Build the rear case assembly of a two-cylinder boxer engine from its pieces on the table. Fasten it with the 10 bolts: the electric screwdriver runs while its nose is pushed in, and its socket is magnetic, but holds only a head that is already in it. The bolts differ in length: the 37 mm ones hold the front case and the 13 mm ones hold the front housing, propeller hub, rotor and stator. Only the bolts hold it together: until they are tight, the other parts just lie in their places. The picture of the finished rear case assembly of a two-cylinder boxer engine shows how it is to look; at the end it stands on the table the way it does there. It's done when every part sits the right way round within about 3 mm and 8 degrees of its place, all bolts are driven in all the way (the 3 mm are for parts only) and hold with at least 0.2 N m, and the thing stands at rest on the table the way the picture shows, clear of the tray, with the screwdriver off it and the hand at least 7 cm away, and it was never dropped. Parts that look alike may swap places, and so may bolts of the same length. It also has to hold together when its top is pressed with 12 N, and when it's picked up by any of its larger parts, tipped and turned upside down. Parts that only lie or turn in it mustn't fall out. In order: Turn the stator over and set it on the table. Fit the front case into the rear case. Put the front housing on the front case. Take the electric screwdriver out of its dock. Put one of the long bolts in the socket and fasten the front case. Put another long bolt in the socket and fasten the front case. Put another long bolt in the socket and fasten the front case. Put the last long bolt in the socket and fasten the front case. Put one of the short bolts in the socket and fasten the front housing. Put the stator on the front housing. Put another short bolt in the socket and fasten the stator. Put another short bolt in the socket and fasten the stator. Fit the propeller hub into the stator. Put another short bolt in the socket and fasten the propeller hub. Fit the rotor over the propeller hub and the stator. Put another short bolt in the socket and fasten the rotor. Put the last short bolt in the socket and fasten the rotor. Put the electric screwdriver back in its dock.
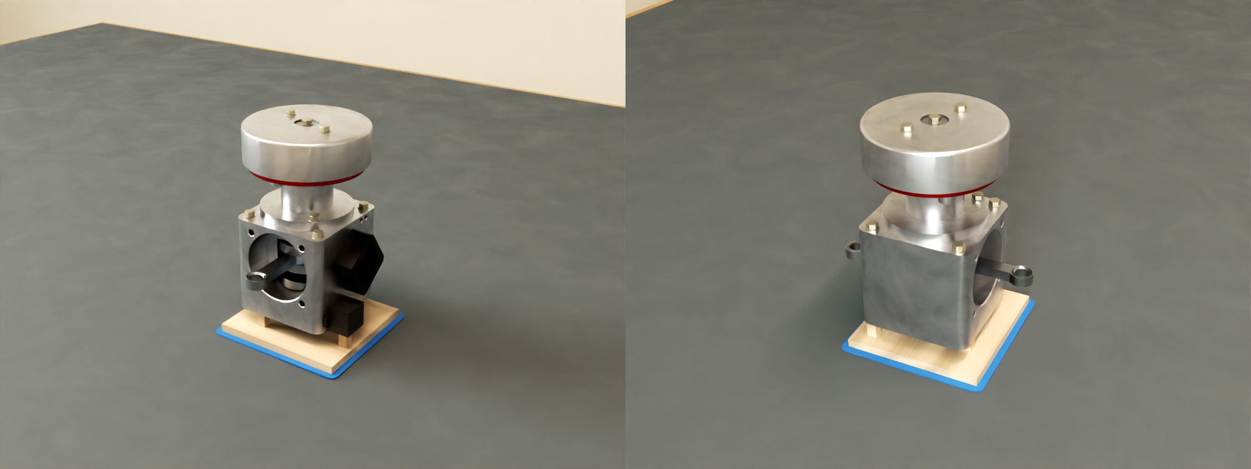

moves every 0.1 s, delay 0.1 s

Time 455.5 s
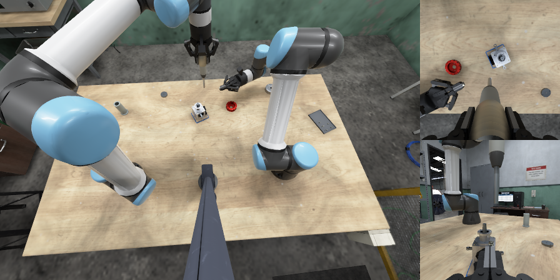C568 R516675399415495448448501586000 L489619387500600500400500494038

R495527505505500493500 L458508488
R495527505506500491500 L458508488
R495525505507500488500 L458508488
R495524505508500486500 L459508489
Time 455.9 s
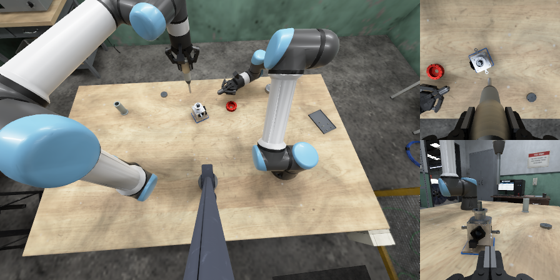C568 R514687402415508448448501585000 L471623382501600501400501494038

R496521504510501485500 L463507490
R498518503510501485500 L468506492
R499515501510501484500 L476504494
R499513500511501483500 L485502496
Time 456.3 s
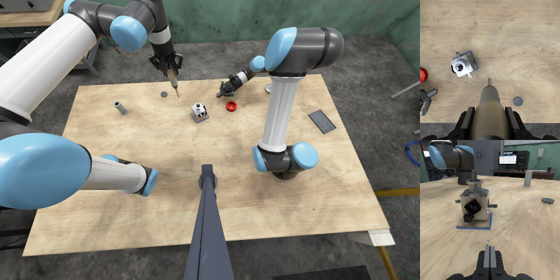C568 R513696403419531450447501585000 L455626378500600501400501494038

R499509500510501485500 L493500498
R500506500507501489500
R500504500505501492500 L500498500
R499502500504500494514
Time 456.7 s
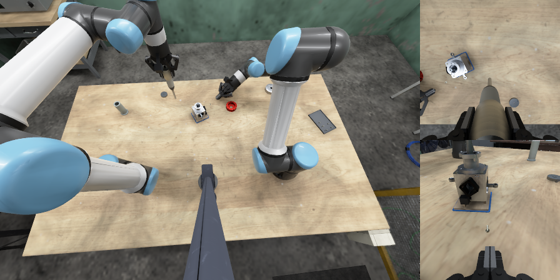C568 R512700403427551455448501585000 L452627377500600500400500494038

R500501499503500495506
R500500499503500495508 L500499500
R499500499505500492500
R499499500507500489500
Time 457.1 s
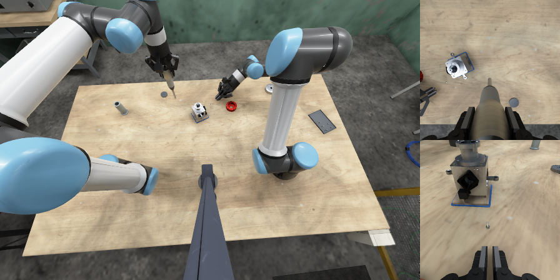C568 R512701403432560458448501585006 L452627377500600500400500494038

R500499500507500490503
R500499500505500493500
R499500500502500496500
hold
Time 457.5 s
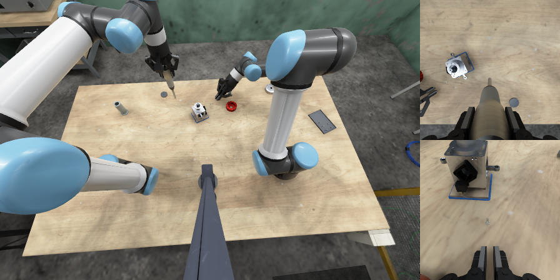C568 R512700403440571463448500585008 L452627377500600500400500494038

hold
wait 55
R500497500501502498500
R500494500503504494500
R497491499505507489500
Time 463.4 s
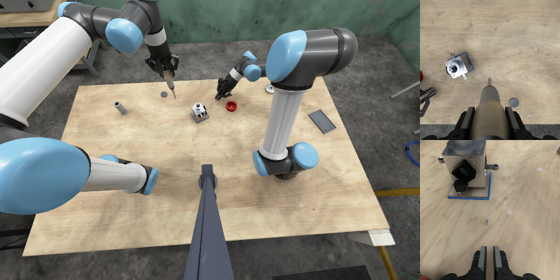C568 R512699403442573465450501586008 L452627377500600500400500494038

R492490496506509486500
R484491493507510484500
R477495489507511484500
R473498488507510485500
